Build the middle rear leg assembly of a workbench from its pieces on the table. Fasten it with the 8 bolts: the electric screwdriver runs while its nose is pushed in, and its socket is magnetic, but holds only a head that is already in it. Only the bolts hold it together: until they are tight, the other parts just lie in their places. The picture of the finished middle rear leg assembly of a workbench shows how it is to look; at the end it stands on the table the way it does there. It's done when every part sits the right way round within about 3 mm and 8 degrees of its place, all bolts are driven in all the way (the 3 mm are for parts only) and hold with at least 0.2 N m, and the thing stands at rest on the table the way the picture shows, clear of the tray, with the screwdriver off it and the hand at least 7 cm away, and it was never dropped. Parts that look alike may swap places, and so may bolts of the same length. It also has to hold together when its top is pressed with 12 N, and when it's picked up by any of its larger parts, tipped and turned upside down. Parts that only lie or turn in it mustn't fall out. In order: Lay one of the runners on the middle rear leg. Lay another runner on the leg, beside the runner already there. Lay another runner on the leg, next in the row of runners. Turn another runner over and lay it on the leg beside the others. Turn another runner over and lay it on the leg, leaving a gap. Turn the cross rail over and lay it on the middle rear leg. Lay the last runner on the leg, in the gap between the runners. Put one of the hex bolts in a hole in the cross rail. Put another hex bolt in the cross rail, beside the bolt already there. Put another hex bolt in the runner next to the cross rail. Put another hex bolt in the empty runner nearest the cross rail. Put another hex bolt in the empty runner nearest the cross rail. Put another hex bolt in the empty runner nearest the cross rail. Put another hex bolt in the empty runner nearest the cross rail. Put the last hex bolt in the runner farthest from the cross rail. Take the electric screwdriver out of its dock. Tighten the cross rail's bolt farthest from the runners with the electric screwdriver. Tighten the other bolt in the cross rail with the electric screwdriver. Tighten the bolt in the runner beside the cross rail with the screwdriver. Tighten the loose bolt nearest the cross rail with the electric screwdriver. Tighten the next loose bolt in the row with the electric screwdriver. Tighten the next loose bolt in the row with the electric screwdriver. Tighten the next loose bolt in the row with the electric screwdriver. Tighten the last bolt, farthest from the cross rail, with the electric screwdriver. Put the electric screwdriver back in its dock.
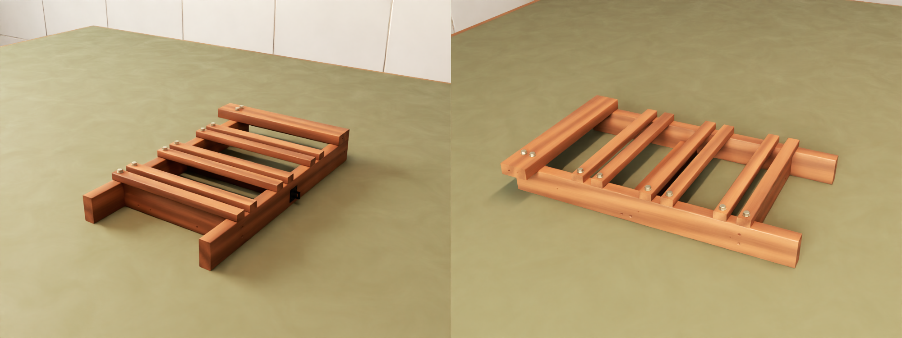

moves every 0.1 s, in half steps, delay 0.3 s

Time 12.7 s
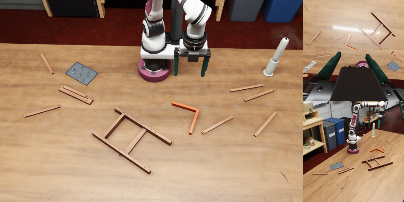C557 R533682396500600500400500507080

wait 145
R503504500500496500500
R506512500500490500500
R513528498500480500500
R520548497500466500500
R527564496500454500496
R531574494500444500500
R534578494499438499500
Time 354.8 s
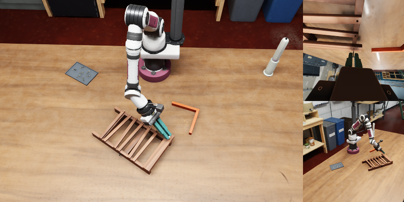C557 R515755372554574461559499580006

R500506500
R500506500
R500506500
R500506500
R500504500
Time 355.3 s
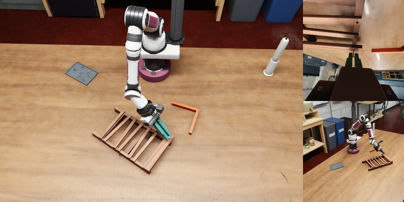C557 R515756372554574461559499581006

R500504500
R500504500
R500506500
hold
hold
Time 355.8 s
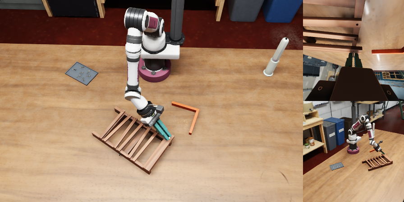C557 R515758372554574461559499580006

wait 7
R500500500500500500506
hold
hold
hold
hold
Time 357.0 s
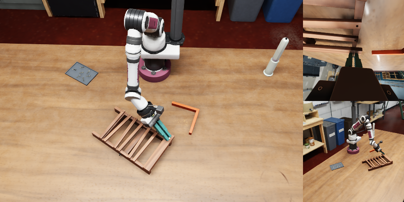C557 R515759372554574461559499580007

hold
hold
hold
hold
hold
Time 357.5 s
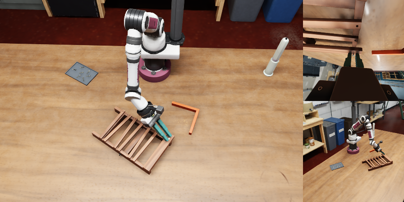C557 R515759372554574461559499580012

hold
hold
hold
hold
hold
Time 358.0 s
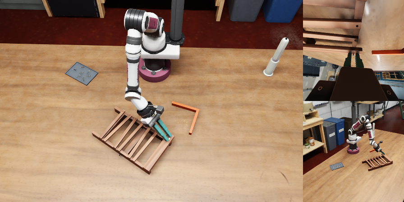C557 R515759372554574461559499580012

hold
hold
hold
hold
hold
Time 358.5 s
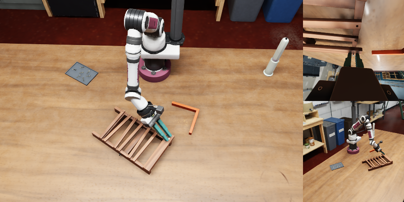C557 R515759372554574461559499580012

hold
hold
hold
hold
hold
